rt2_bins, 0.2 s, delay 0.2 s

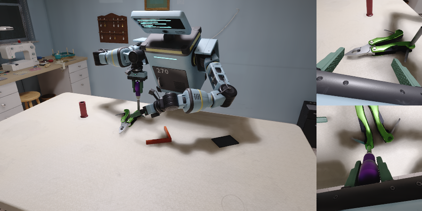R 406 -55 172, 0 0 -100, 21 -98 0, 34. L 558 64 108, 9 -87 -49, -97 3 -22, 110. Base. Camera 1366 670 601, -78 -47 -40, -52 86 0

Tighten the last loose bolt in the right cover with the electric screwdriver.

0 128 127 127 128 128 128 255 128 128 128 128 128 128 0 128 128 128
